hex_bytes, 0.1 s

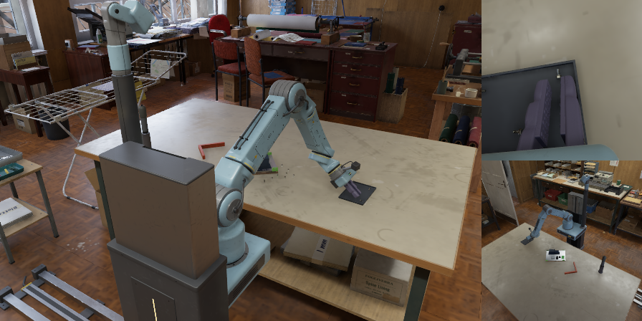R 412 751 1228, 63 64 -44, -58 0 -82, 11. Base. Camera 1543, -1 44 90, 100 2 0

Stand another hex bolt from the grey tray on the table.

7F97FC8467F5800809D7F800800800
